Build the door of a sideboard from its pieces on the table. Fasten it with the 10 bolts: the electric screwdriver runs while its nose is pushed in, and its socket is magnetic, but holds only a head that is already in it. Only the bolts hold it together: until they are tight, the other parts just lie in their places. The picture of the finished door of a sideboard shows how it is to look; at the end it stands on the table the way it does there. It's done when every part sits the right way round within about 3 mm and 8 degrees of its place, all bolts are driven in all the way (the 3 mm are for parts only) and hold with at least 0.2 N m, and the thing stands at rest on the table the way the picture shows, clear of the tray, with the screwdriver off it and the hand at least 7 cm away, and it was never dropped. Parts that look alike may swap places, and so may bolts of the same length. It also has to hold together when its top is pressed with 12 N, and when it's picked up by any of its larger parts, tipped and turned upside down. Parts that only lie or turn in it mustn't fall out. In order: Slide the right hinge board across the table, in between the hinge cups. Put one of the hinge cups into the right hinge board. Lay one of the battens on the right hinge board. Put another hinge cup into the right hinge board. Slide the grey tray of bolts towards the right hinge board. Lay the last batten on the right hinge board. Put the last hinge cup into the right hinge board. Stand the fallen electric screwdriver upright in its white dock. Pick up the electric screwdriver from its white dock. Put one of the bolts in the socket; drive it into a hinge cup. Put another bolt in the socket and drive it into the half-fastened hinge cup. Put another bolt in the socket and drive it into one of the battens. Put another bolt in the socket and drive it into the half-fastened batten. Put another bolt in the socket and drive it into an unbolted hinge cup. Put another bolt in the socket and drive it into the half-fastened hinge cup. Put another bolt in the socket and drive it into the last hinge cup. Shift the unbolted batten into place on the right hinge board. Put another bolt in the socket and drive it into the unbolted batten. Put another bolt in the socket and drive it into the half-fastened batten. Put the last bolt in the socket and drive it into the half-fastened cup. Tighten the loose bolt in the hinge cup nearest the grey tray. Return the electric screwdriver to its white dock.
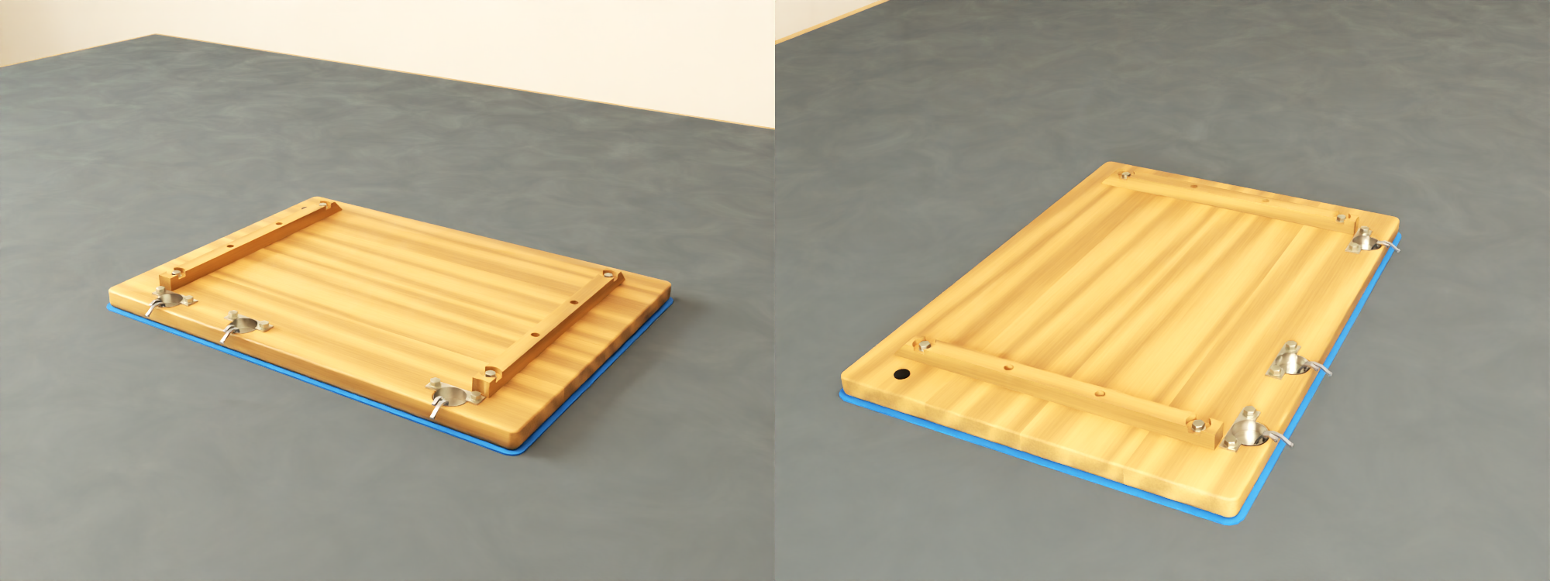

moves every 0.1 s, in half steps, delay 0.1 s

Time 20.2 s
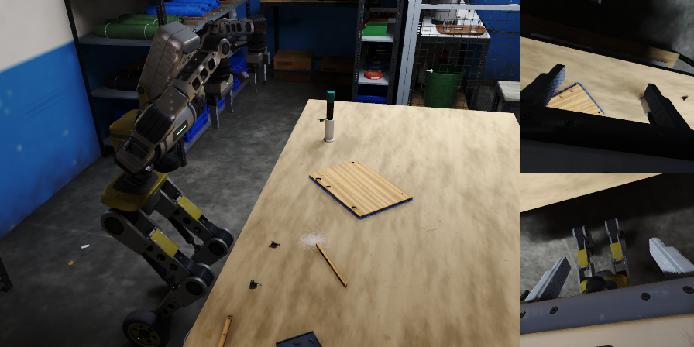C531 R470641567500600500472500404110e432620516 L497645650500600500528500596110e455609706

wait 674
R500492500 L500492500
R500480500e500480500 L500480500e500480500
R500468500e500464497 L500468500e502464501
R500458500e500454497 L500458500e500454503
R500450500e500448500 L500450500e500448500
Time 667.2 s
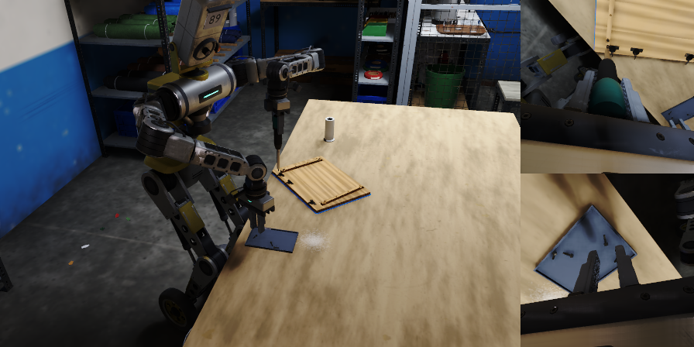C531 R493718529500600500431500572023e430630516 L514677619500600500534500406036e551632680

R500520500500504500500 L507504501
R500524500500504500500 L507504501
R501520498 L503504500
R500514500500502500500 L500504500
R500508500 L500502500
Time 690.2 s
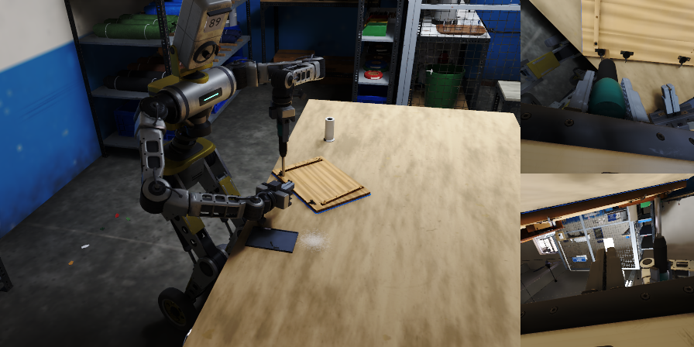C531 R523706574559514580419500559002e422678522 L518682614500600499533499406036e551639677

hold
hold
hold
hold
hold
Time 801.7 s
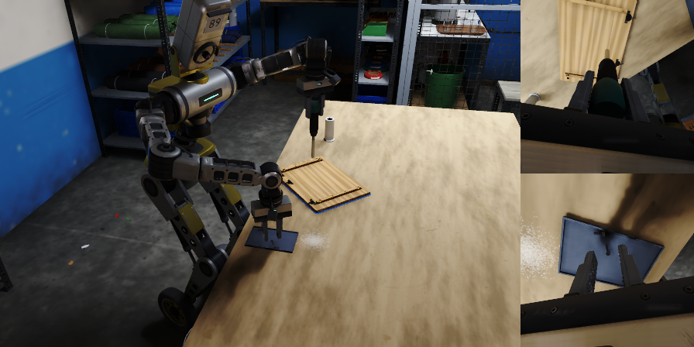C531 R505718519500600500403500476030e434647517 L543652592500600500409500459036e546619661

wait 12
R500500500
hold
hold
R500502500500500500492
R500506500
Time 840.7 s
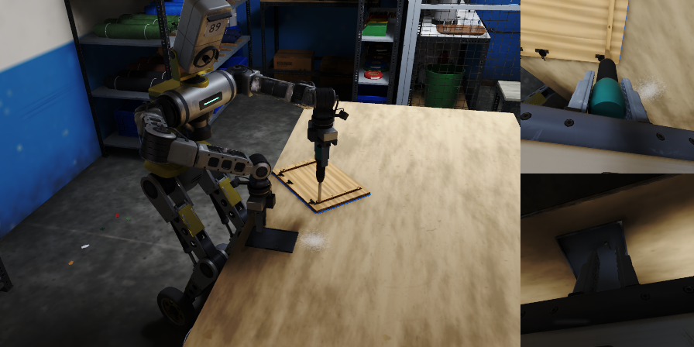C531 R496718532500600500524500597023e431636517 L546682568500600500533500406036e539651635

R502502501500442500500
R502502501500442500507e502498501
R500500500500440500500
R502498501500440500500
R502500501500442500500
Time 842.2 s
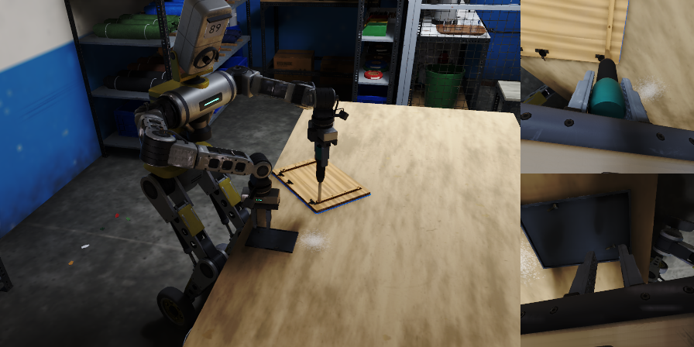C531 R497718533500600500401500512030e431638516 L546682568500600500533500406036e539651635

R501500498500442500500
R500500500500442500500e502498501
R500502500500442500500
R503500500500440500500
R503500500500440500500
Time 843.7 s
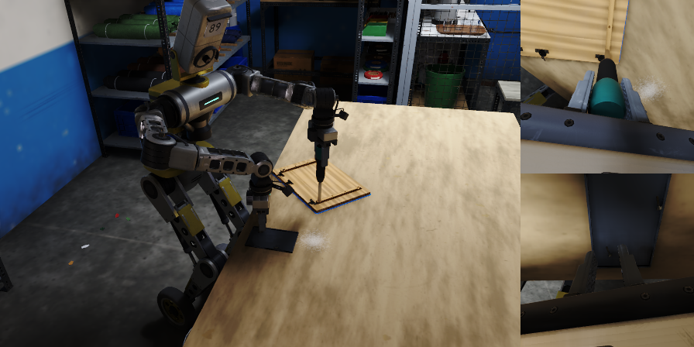C531 R498717533500600500498500400030e431640516 L546682568500600500533500406036e539651635

R502502501502488501500
R500500500502496501500
hold
R501500498
hold
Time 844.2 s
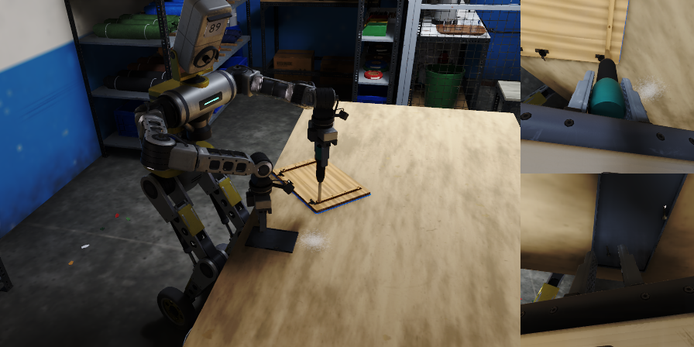C531 R498717533500600500510500401030e431640516 L546682568500600500533500406036e539651635

hold
hold
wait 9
R500504500500500500492
R500508500
R500516500500502500482
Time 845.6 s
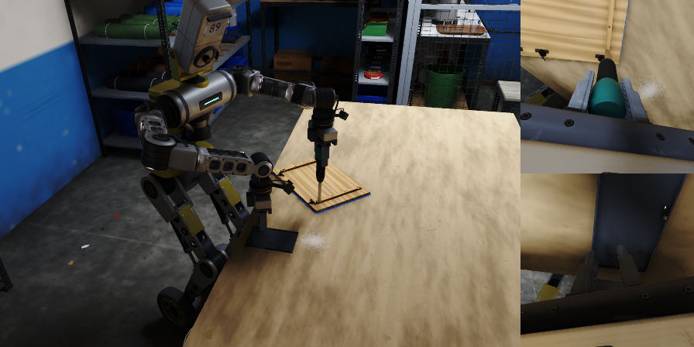C531 R498718533500600500510500401022e431640516 L546682568500600500533500406036e539651635

R502522501
R502524501
R500520500
R501514498498502499500
R501510498
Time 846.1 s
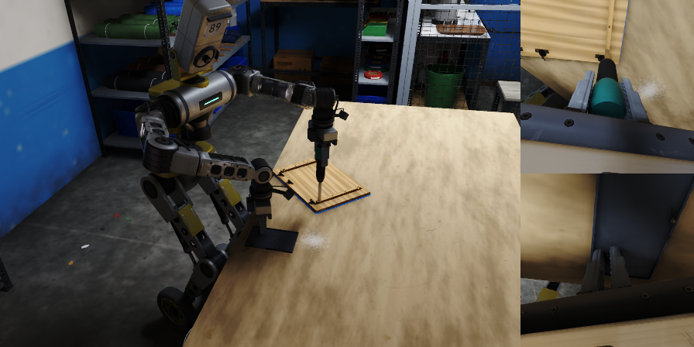C531 R498723533500600500509500400010e432643516 L546682568500600500533500406036e539651635

R500506500500500500500
hold
R500502500502500501490
hold
R500502500500500500500
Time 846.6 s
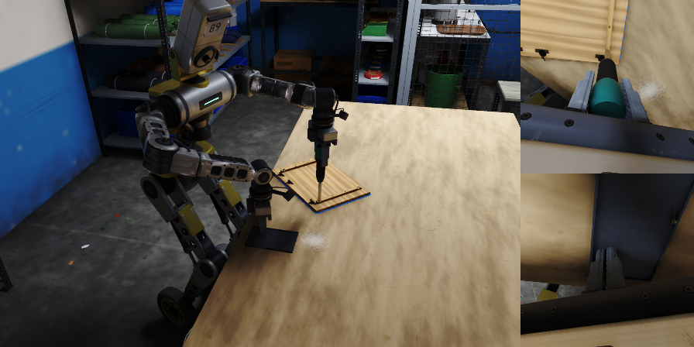C531 R498723533500600500509500400002e432643516 L546682568500600500533500406036e539651635

Re502492501
hold
hold
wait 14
R501498498
R501494498
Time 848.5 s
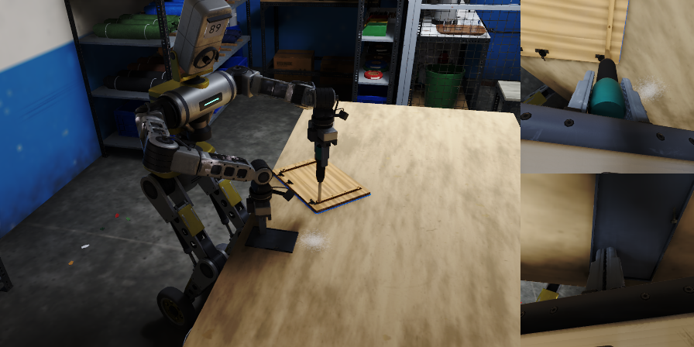C531 R497723533500600500509500400002e432642516 L546682568500600500533500406036e539651635

R503486500501504498500
R505482504504508498500
R508478509507514495500
R512476511511520494500
R515474516518528492500
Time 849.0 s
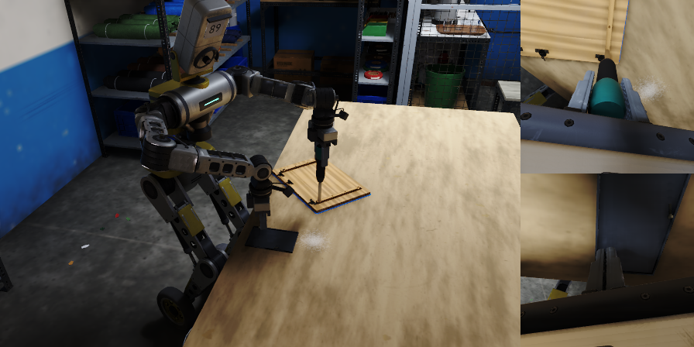C531 R499719535503600504501504400002e431641516 L546682568500600500533500406036e539651635

R518476519522536490500
R521480524525542490500
R524482527529546491500
R525484530534548492500
R525486530535548493500
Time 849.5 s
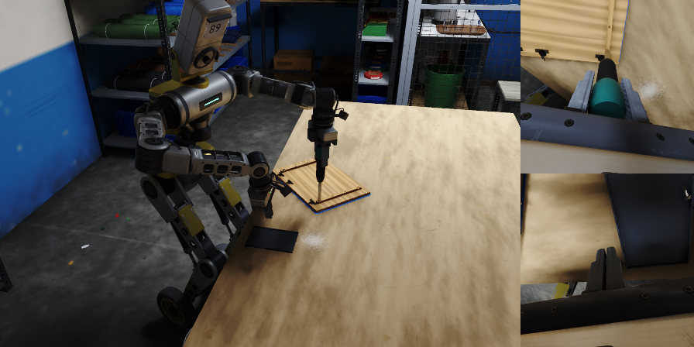C531 R504712541516596523465528410002e427642515 L546682568500600500533500406036e539651635

R525488530537546495500e487510497
R526488528538544499500
R524488527540544500500
R523490525541542502500
R523490525541540504500
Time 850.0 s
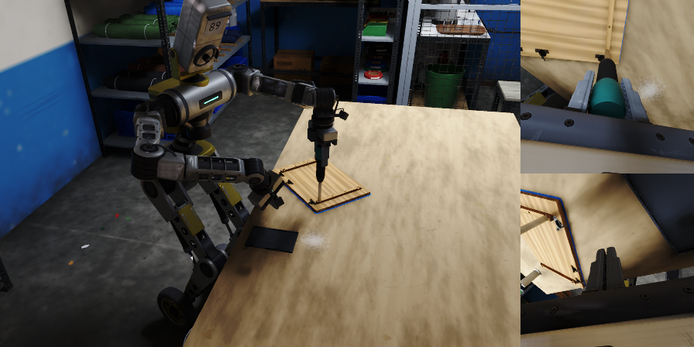C531 R510709549532583545434554448002e423646514 L546682568500600500533500406036e539651635

R524490527543538506500
R524492527546536508500
R523492525547534510500
R523492525547532510500
R523494525548530512500
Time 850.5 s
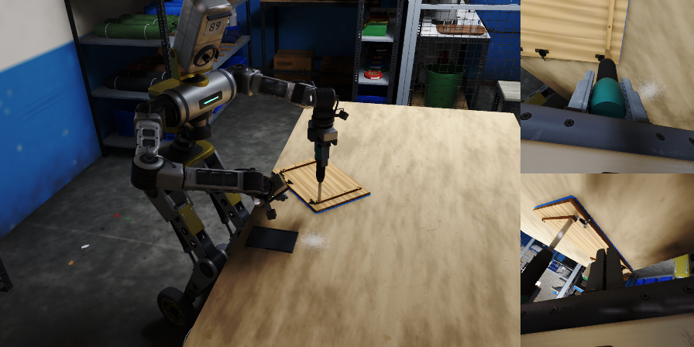C531 R517706557545563563419559499002e422653514 L546682568500600500533500406036e539651635

R523496525551528515500
R523496525551526515500
R523498525552522516500e508534507
R521498524552520516500
R520500523549516517500
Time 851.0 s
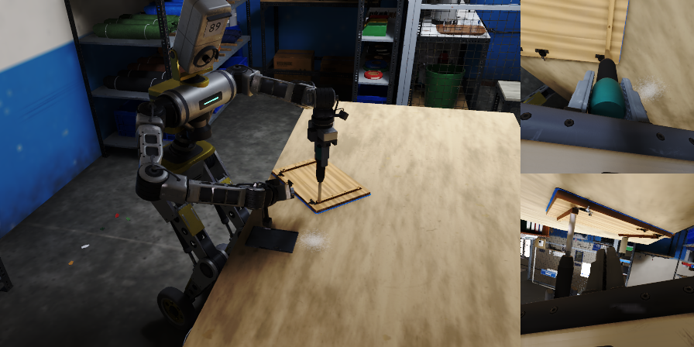C531 R522705564554537575417535543002e423663516 L546682568500600500533500406036e539651635

R517502520545514515500
R514504518539510513500
R512504513530506511500
R511506509522504508500
R506506505514504505500
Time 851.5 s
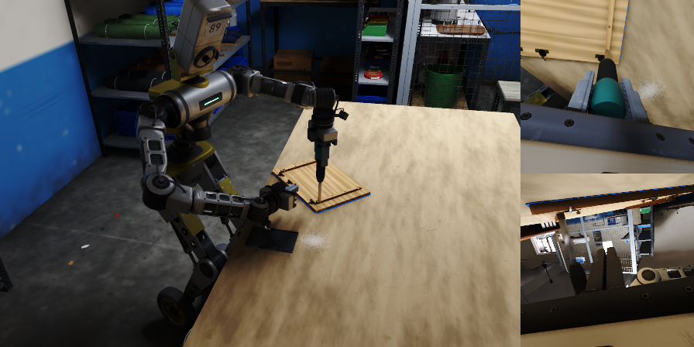C531 R527705569559516580419503559002e426674519 L546682568500600500533500406036e539651635

R503504503
R502504501
R501504498500500500500
R501502498
hold
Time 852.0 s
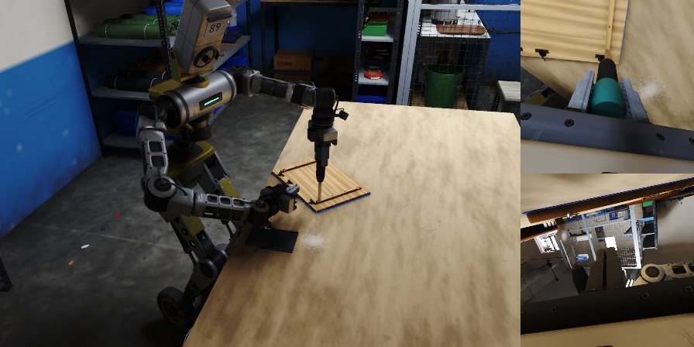C531 R527706569559514579420500560002e426675520 L546682568500600500533500406036e539651635

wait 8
L500512500
L500510500
L500506500e503496505
Re501496498 L500502500
L502498501
L500492500e503484505
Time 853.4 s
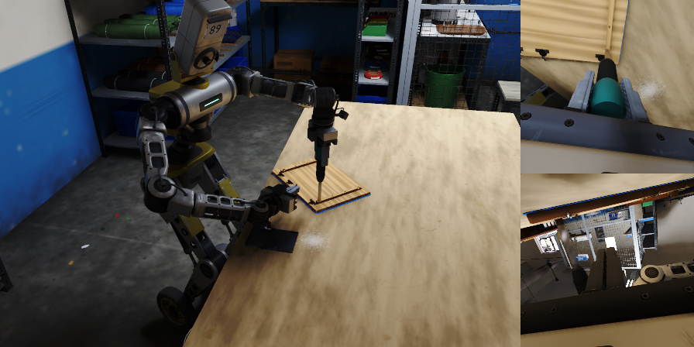C531 R527706569559514579420500560002e426674520 L546681568499600500533501406036e540649636

L499484502
L499468502500502500500e500466503
L496460502500508500500e502456504
L496460505500516500500e500458506
L493464508500524500500e502458510
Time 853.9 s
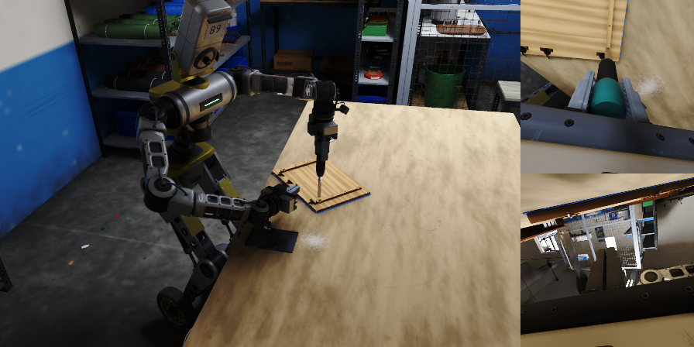C531 R527706569559514579420500560002e426675520 L546676568499600500531501405036e540643636

L491466511500532500500e501458514
L487464512500542500500e501452517
L482472514500550500500e501462517
L482474514500554500500e503468518
L483478517500558500500e503474518
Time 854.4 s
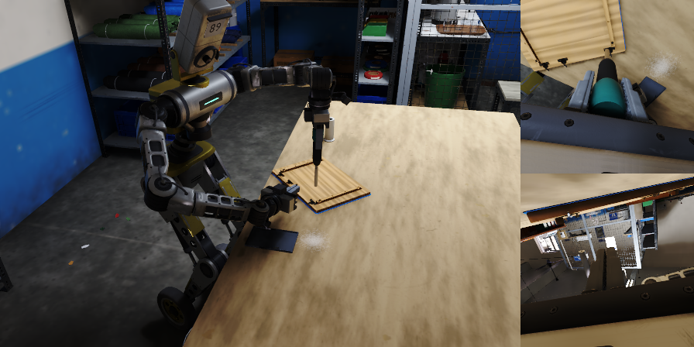C531 R527706569559514579420500560002e426674520 L543667571499600501497501400036e540631640

L483476517500558500500
L483478517500558500500e500480516
L481478515500558500500e500472516
L480476517500558500500
L481478515500556500500e499482513
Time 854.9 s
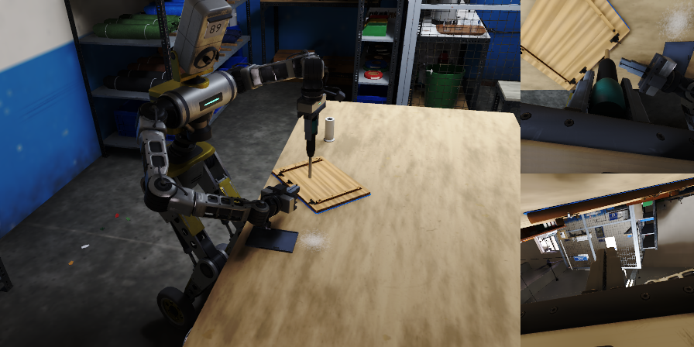C531 R527706569559514579420500560002e426675520 L538661575500600501445501417036e541625644

L482482511500552500500e495478512
L479486503502544501500
L476492497502536501500
L475500489500528500500
L475504483499520502500e492496485
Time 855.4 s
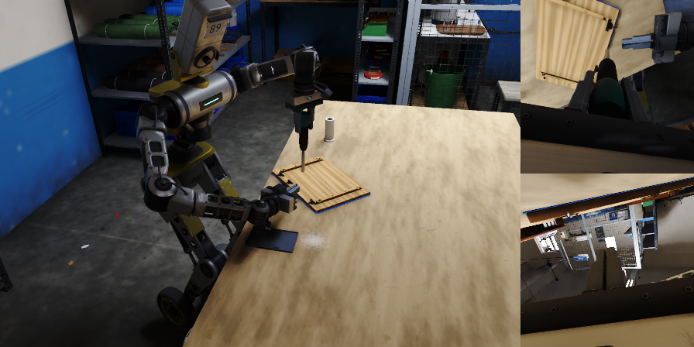C531 R527706569559514579420500560002e426675520 L532657577500600502414501450036e540621645

L477508480499512502500
L482510479
L485510481
L489508485
L494506492
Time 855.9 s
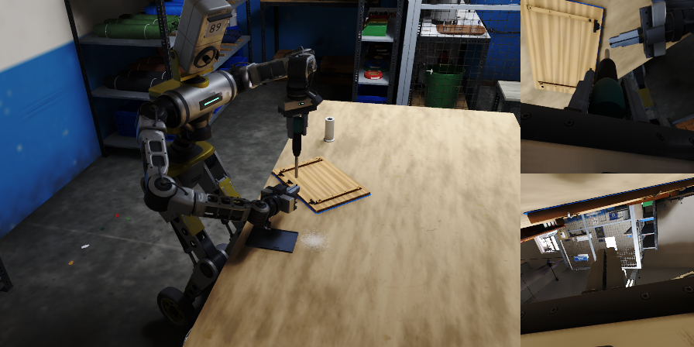C531 R527706569559514579420500560002e426675520 L527660572499600501409500459036e537622641

hold
L498500499
hold
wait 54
L501500498
L501504496
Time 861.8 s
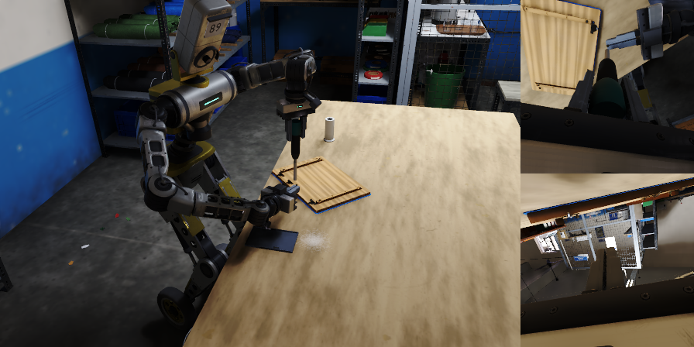C531 R527706569559514579420500560002e426675520 L526661571499600501409500459036e537622640

L504508493
L504508493
L504508493
L502506494
hold
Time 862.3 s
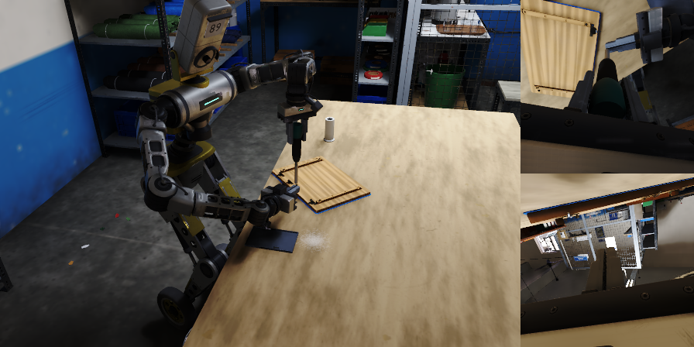C531 R527706569559514579420500560002e426675520 L527663569499600501409500459036e537624638

L500500500
hold
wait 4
L500500500
L499502502
L500504503501490498500
